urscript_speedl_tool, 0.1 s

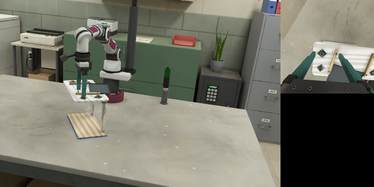R -225 448 1304, 0 100 1, -41 -1 91, 80. Camera 669, 3 32 95, 100 -9 0

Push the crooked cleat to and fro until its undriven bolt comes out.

speedl(in_tool([0.004, 0.006, 0.036, 0.00, 0.00, 0.00]), a=5)
rq_move(0)
